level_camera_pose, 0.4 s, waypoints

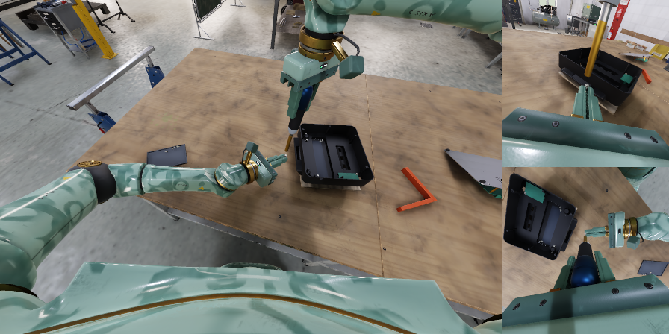R 114 263 329, -1 100 -1, -81 -2 -58, 35. L 104 455 317, 83 25 51, 52 0 -85, 2. Base. Head 3 58. Camera 537, 0 85 53, 100 0 0
R529566332499600499419498442035 L526614329583525551552500415002 B500500500 E500500

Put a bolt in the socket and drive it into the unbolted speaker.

R529569332499600499419498442025 L526614329583525551552500415000
